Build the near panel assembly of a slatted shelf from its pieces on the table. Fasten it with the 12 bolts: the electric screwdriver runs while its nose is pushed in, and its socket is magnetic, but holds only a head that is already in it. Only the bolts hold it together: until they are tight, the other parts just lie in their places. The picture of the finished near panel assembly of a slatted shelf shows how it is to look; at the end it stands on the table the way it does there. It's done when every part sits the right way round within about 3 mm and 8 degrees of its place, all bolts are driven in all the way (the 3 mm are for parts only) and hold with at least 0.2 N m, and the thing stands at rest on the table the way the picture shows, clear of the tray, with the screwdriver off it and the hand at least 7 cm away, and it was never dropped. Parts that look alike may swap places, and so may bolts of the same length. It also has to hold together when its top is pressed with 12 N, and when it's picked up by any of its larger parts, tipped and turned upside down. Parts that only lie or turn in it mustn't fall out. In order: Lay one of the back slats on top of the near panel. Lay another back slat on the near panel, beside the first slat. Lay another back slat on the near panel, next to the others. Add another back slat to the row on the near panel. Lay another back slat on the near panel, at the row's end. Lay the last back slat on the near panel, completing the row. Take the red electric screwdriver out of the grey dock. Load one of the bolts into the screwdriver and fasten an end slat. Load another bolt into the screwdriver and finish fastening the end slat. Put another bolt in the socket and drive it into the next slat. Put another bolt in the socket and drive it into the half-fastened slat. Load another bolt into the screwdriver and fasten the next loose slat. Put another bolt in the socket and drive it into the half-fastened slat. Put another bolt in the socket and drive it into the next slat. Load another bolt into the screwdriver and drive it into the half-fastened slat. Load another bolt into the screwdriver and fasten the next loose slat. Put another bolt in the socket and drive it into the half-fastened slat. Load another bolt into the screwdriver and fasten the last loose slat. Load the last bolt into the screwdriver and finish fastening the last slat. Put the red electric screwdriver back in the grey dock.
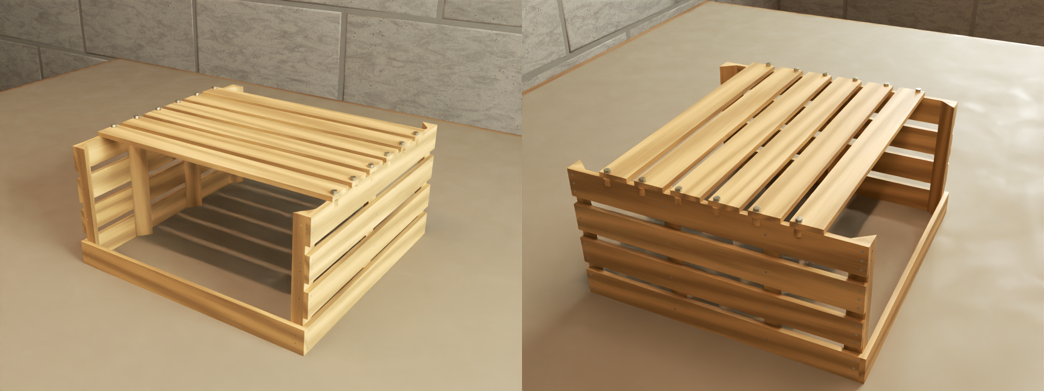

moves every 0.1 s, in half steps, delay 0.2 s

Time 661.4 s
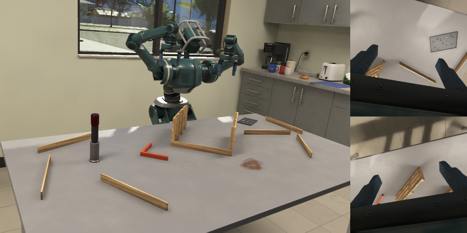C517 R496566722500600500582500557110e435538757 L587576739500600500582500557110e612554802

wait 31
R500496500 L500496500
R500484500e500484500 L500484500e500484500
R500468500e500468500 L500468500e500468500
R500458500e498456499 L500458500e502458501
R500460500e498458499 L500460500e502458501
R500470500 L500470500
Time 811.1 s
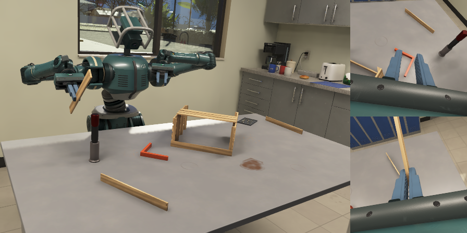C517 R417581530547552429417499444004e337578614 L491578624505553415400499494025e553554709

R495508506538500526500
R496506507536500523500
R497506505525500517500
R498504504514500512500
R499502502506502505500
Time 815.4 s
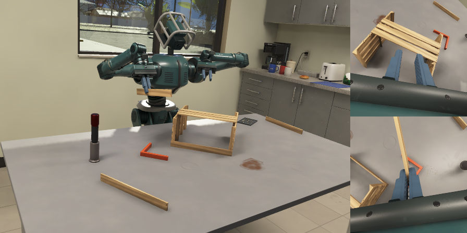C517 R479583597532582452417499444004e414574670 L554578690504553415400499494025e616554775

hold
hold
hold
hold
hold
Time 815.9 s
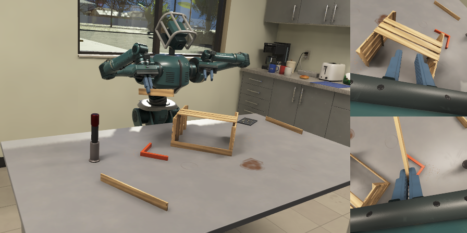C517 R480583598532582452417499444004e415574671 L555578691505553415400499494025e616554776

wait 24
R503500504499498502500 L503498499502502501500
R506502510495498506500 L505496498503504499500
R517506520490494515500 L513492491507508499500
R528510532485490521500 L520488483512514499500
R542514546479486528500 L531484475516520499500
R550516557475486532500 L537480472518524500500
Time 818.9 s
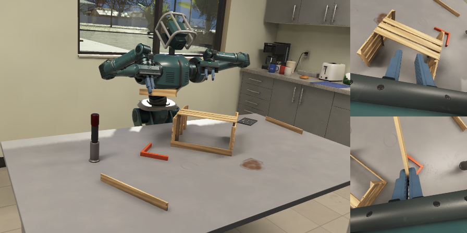C517 R483584603526581447421487441004e415574671 L557576690500557418400499500025e617554778

R557516565475486532500 L534478473518522500500
R559514570475486532500 L528482476514520498500
R563514570474486529500 L517488484511514497500
R567514568476486526500 L509494491505508498500
R562514568477486524500 L503496495
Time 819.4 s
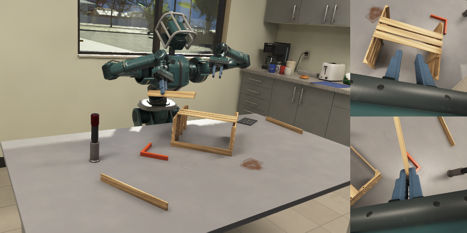C517 R498588620511571431438451439004e422574667 L565571683486569429402499518025e618555778

R559512568477486524500e562488480
R559512568475488523500
R561512569473488522500e579470486
R565516567473488522500e587448493
R565514562474488520500e597434502
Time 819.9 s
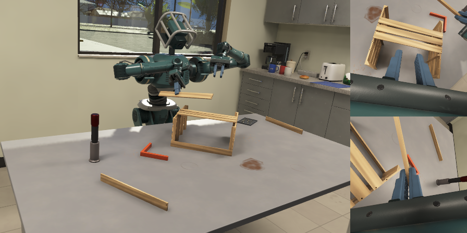C517 R515592639507555417458426448004e440570662 L566571682485569429402499519025e617555777

R565516562474488520500e605432513
R564518559471486521500e613434526
R564520559469486520500e621436539
R563522561469486520500e632442554
R565528558467486521500e637454570
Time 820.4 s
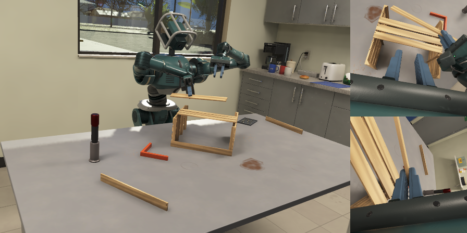C517 R533597656509532406480408467004e469553668 L566571682486569429402499519025e617556777

R564534551463484519500e636470585
R553542536466484519500e618490585
R542546519472488515500e590514566
R524544501482492509500
R508542488491496504500
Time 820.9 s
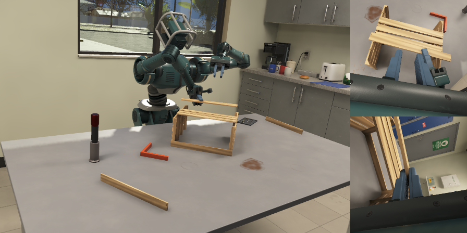C517 R547607667518503402499400496004e502547687 L566571682486569429402499519025e617555777

R498532486
R498524490
R500514496
hold
R500502500
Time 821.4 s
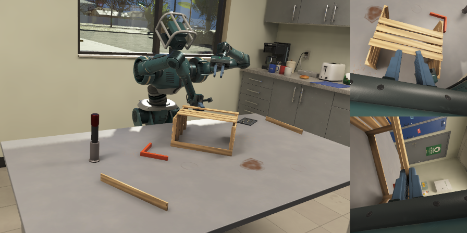C517 R548615664520500402501400500004e506554688 L566571682485569429402499519025e617555777

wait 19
R498502499
R496504498
R497506496
R497508496
R498508499
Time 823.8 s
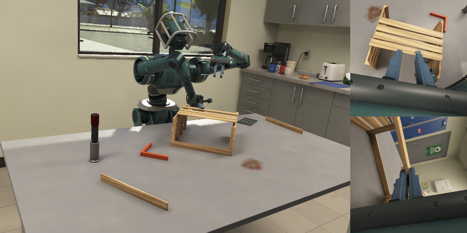C517 R548616664520500402501400500004e506554687 L566571682485569429402499519025e617555777

R498506499
hold
hold
R499500502
hold
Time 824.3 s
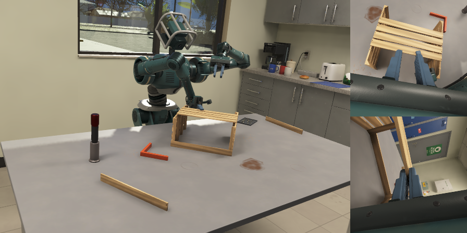C517 R547617664520500402501400500004e506555687 L566571682485569429402499519025e617555777

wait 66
L502500501
L505500503503496499500
R500500500500500500518 L512502504503490499500
L523510507507474499500
L539520515511460501500
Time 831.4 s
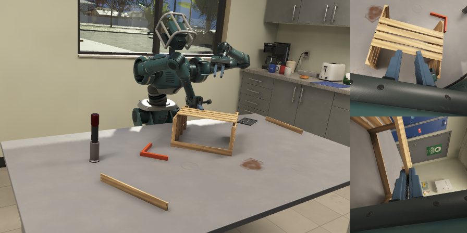C517 R547617664520500402501400500004e506555687 L567571683487570430402499517025e617555778

L555528524513444500500e494476508
L569532533517434502500
R501500503 L576538541518430505500
R501500507 L580542545519428507500
R505500516 L582544551518428509500e500494509
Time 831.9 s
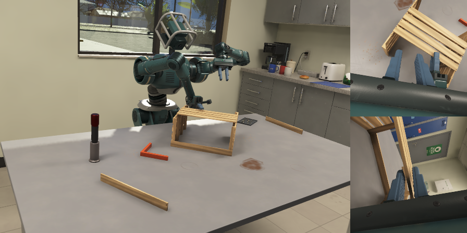C517 R547617664520500402501400500022e506555687 L580577689517578439404498471025e616550780

R507502526 L579544552515428510500
R509500540503500499500 L579544552514430512500
R512494551505502498503 L580544550513432514500
R510480550515506497500 L578544549511434514500
R509466540528510494500e487460507 L576546550508436515500e511518522
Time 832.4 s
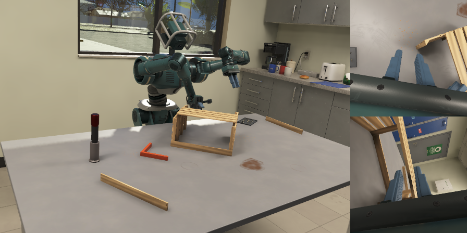C517 R549617671520501402501400499023e509556690 L601589702539587471442499418025e618552782

R503450521539514490500e466428505 L574546549506438514500
R499440511548516486500e447412502 L577546548503440515500
R498432499554518483500e426408496 L575548547502440514500
R497426492557520480500 L570546547499440515500
R495424488557522477500 L568542543497440514500
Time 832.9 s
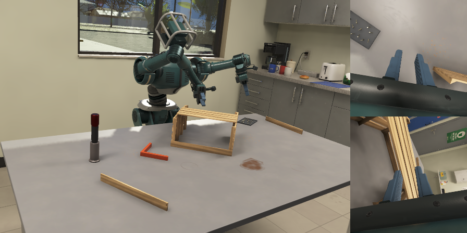C517 R550605678510532406490406467025e498538691 L622601715534594498498499400025e621558789

R495428484557522475500 L567538541497442514500
R497430480557522473500 L569538540495442513500
R495430475554522469500e425498466 L573538542493440514500
R492432471552520468500 L576538541491440513500
R490432468551520465500 L574538540490438511500
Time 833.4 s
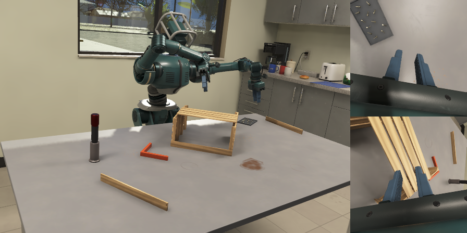C517 R549585674506575434461441429025e475534680 L640612726518598510551499414025e624566796

R492436462549520466500 L575542538488436510500
R497440458543520468500 L574542535485436508500e503518521
R495448453531514475500 L575540538483432507500
R491456448520510483500 L573538537481430506500
R488466449512506490500 L569538537482430504500
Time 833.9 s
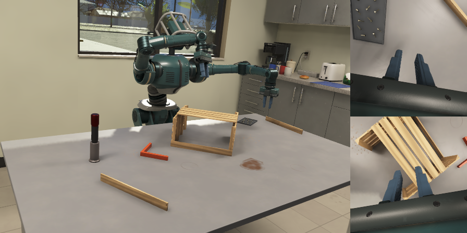C517 R547567664523592469437490423025e462538674 L661623737503600504591499458025e625571802

R487476455 L566538534481430502500
R490486470 L563536530481428497500
R496494487 L561536526482430495500e499510520
L550528521485440495500
L538520517488452496500
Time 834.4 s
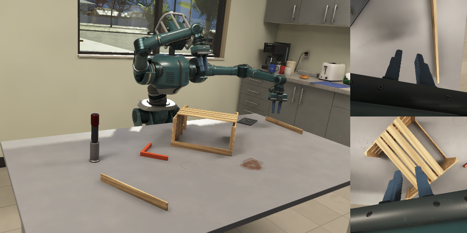C517 R544560653528593475434500425025e460539673 L679634746503599488597500523025e625577808

L523512512493470496500
R500500500 L511506505495484497500
hold
L500500500
hold
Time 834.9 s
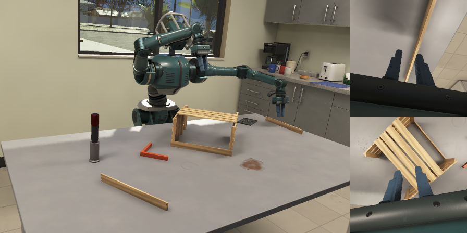C517 R544560653528593475434499425025e460539673 L686638749511598482585500553025e625578810

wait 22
L502502501
hold
L503502504
L505504507
L510508512
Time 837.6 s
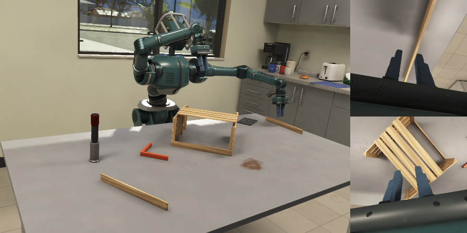C517 R544560653528593475434499425025e460539673 L686638750511598482585500553025e625578810

L512512513
L512518511
L511524510
L509534505
L507540499
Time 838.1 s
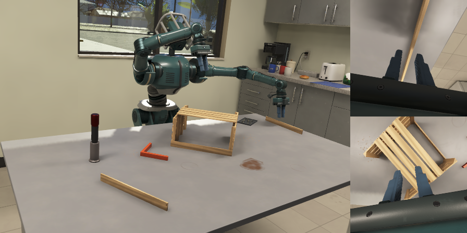C517 R544560653528593475434499425025e460539673 L689641752511598482585500553025e625580810

L505540498
L504534500
L503524499
L500514496
L499508497
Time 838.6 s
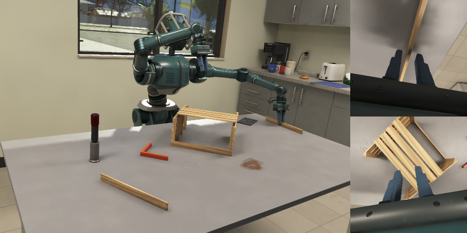C517 R544560653528593475434499425025e460539673 L691651753511598482585500553025e625584806

hold
hold
L500500500500500500475
hold
hold
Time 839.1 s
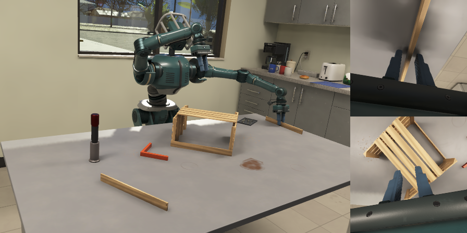C517 R544560653528593475434499425025e460539673 L691652752511598482585500553025e625584806

hold
hold
hold
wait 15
L500496500
L499492502
